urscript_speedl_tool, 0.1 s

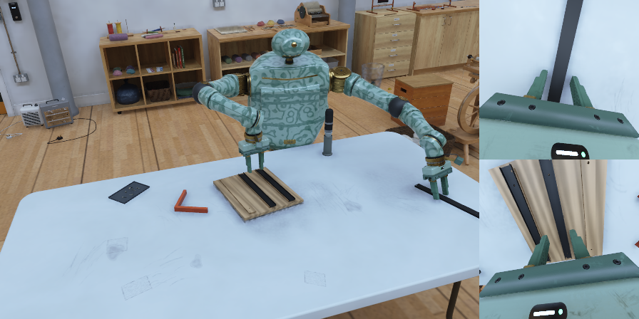R 21 766 1414, 2 100 1, -91 2 -42, 41. L 726 877 1336, 18 94 -29, -86 0 -52, 45. Base. Camera 893, -2 46 89, 100 5 0

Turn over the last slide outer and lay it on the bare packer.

speedl(in_tool([0.000, 0.000, 0.000, 0.00, 0.00, 0.00]), a=5) # right
rq_move(160) # right
speedl(in_tool([0.000, 0.000, 0.000, 0.00, 0.00, 0.00]), a=5) # left
rq_move(243) # left
set_base([0.000, 0.000, 0.00])
